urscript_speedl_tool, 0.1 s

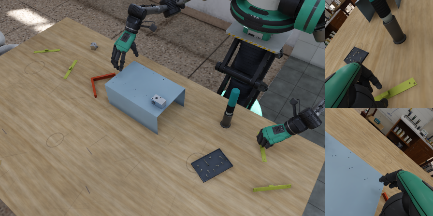R -161 813 920, 0 100 1, -60 0 -80, 96, tips 15 -12 123, 21 106 124, 4 106 125, -13 107 122, -28 104 102. L 432 977 586, 0 100 1, 100 0 1, 11, tips 15 -28 124, 15 -65 125, 7 -44 75, -10 -40 66, -21 -39 60. Base. Camera 1013, -1 78 62, 100 1 0

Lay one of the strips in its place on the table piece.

speedl(in_tool([0.000, 0.000, 0.000, 0.00, 0.00, 0.00]), a=5) # right
rq_move(0) # right
set_thumb([0.000, 0.000, 0.000]) # right
set_index([0.000, 0.000, 0.000]) # right
set_middle([0.000, 0.000, 0.000]) # right
set_ring([0.000, 0.000, 0.000]) # right
set_little([0.000, 0.000, 0.000]) # right
speedl(in_tool([0.001, -0.002, 0.057, 0.00, 0.00, 0.00]), a=5) # left
rq_move(243) # left
set_thumb([0.000, 0.000, 0.000]) # left
set_index([0.000, 0.000, 0.000]) # left
set_middle([0.000, 0.000, -0.010]) # left
set_ring([0.000, 0.010, -0.010]) # left
set_little([0.000, 0.000, 0.000]) # left
set_base([0.000, 0.000, 0.00])
